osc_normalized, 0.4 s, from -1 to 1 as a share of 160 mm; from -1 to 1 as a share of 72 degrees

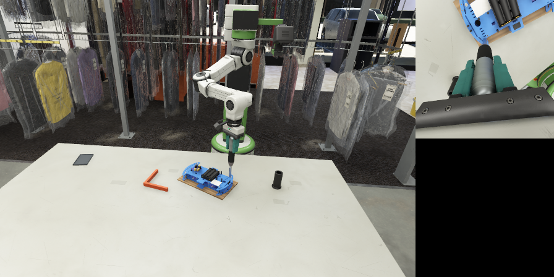R 917 -40 210, 0 0 -100, -72 -69 0, 31. Base. Camera 1980 -78 810, -88 -7 -46, -8 100 2

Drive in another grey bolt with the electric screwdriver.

[-0.002, -0.001, 0.031, 0.001, -0.002, 0.014, 1.00, 0.000, 0.000, 0.000]
